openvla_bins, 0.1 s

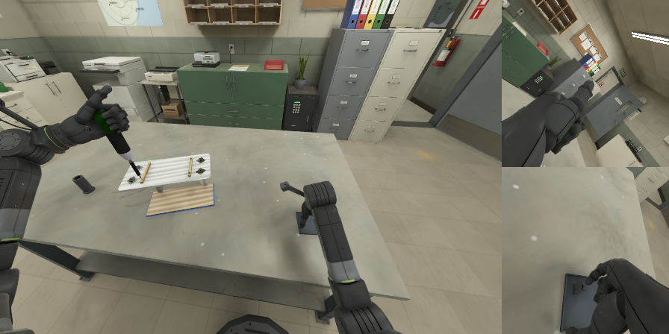R 208 198 647, -9 86 51, 48 -41 78, 47, tips 16 4 123, 15 89 124, 6 44 74, -10 40 66, -21 39 60. L -326 -132 429, 99 0 -10, -7 74 -67, 0, tips 65 -95 80, 21 -40 76, 5 -39 77, -11 -36 75, -29 -44 76. Base. Head 7 38. Camera 1377, 0 -76 -65

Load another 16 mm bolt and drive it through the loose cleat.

128 128 128 128 128 128 125 128 128 128 128 128 128 128 128 128 128 128 128 128 128 128 128 129 129 128 128 128 1 128 128 128 128 128 128 128 128 128 128 128 128 128 128 128 128 128 128 128 128
